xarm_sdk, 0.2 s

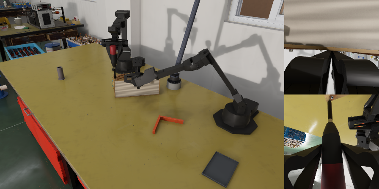R 389 -137 267, 53 53 -66, -71 71 0, 36. L 271 -75 135, -58 -75 -31, 79 -61 -1, 0. Camera 1002 781 664, -58 -64 -50, -74 67 1
right.set_servo_cartesian([388.6, -136.9, 267.3, 180.0, 48.4, -134.9])
right.set_gripper_position(461)
left.set_servo_cartesian([270.9, -75.0, 134.6, -178.6, 71.7, 53.5])
left.set_gripper_position(0)

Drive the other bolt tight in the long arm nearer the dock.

right.set_servo_cartesian([387.4, -137.6, 267.3, 179.7, 47.9, -135.1])
right.set_gripper_position(333)
left.set_servo_cartesian([270.9, -75.0, 134.6, -178.6, 71.7, 53.6])
